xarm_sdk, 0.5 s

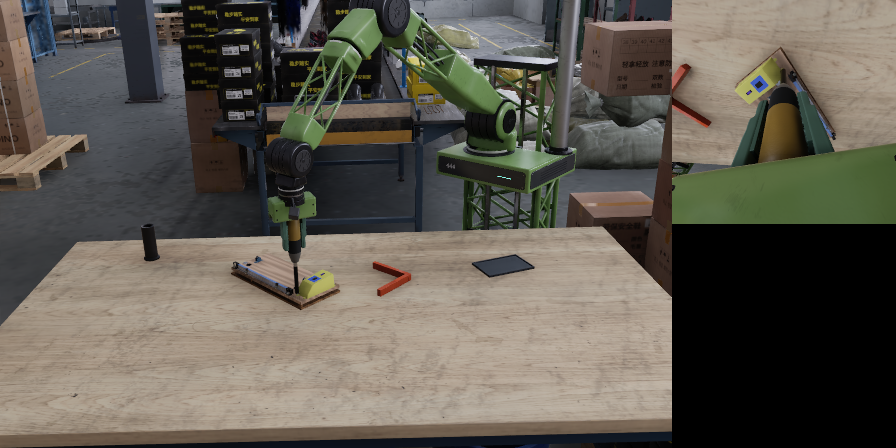R 974 13 156, -1 -3 -100, 92 -40 0, 34. Base. Camera 2025 1218 845, -66 -66 -37, -70 72 -3
arm.set_servo_cartesian([973.7, 12.6, 156.5, -179.9, 1.8, 66.3])
arm.set_gripper_position(276)
base.move(0.0, 0.0, 0.0)

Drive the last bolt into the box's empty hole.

arm.set_servo_cartesian([972.5, 15.3, 156.5, -180.0, 1.8, 66.2])
arm.set_gripper_position(195)
base.move(-0.1, 0.1, 0.0)
